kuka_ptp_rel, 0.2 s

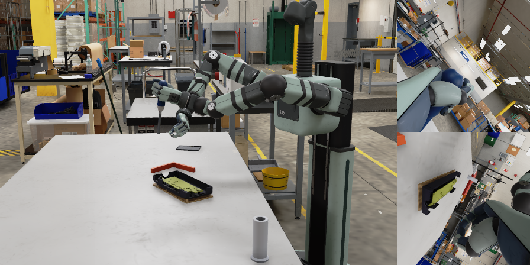R joints 130 40 13 108 -32 -3 -146, 581 -161 160, 87 17 -47, -18 98 1, 0, tips 14 32 90, 16 42 92, 6 38 52, -9 36 47. L joints 108 6 52 74 -33 47 27, 675 -99 388, 39 -84 37, -89 -45 -9, 0, tips 30 -54 86, 16 -29 64, 5 -27 62, -7 -23 59. Torso joints 643. Base. Camera 1300 1561 589, -43 -88 -22, -90 44 -1

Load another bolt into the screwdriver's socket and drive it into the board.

R: PTP_REL {A1 -3.27, A2 -1.75, A3 2.84, A4 0.28, A5 -2.29, A6 8.24, A7 -3.27}
L: PTP_REL {A1 -2.86, A2 -5.12, A3 1.08, A4 -7.25, A5 1.45, A6 -0.32, A7 1.25}
